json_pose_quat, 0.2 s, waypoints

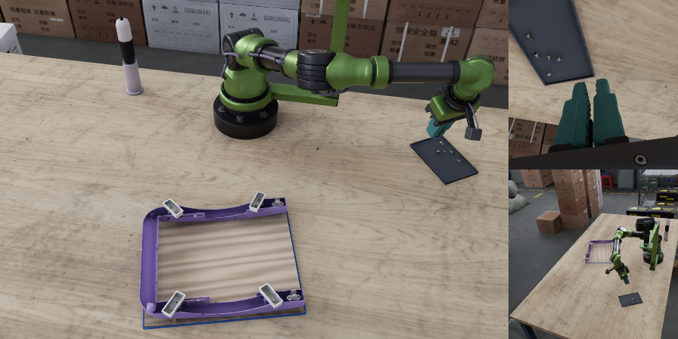R 101 461 123, -29 -13 -95, 51 -86 -4, 9. Camera 1114 230 961, -69 -13 -71, -18 98 0
{"arm": {"position": [0.101, 0.461, 0.123], "rotation": [0.025, 0.950, 0.267, -0.161], "gripper": 0.009}}

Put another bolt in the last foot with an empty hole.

{"arm": {"position": [0.059, 0.479, 0.095], "rotation": [0.033, 0.941, 0.304, -0.147]}}
